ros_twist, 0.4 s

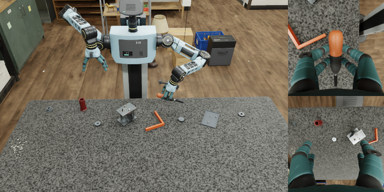R 389 -223 381, 0 0 -100, 0 100 0, 112, tips 19 -66 131, 19 66 131, -19 66 131, -19 -66 131. L 359 212 124, -11 -32 -94, -99 7 10, 24, tips 19 20 130, 19 -20 130, -19 -20 130, -19 20 130. Base. Camera 1596 50 1146, -77 1 -63, 2 100 0

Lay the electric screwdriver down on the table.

right_twist: {linear: {x: 0.000, y: 0.000, z: 0.000}, angular: {x: 0.00, y: 0.00, z: 0.00}}
right_gripper: {position: 0.112}
right_thumb: {thumb_x: 0.000, thumb_y: 0.000, thumb_z: 0.000}
right_index: {index_x: 0.000, index_y: 0.000, index_z: 0.000}
right_middle: {middle_x: 0.000, middle_y: 0.000, middle_z: 0.000}
right_ring: {ring_x: 0.000, ring_y: 0.000, ring_z: 0.000}
left_twist: {linear: {x: -0.004, y: 0.093, z: -0.116}, angular: {x: 0.58, y: -0.19, z: 0.09}}
left_gripper: {position: 0.009}
left_thumb: {thumb_x: 0.000, thumb_y: 0.000, thumb_z: 0.000}
left_index: {index_x: 0.000, index_y: 0.000, index_z: 0.000}
left_middle: {middle_x: 0.000, middle_y: 0.000, middle_z: 0.000}
left_ring: {ring_x: 0.000, ring_y: 0.000, ring_z: 0.000}
cmd_vel: {linear: {x: 0.000, y: 0.000}, angular: {z: 0.000}}
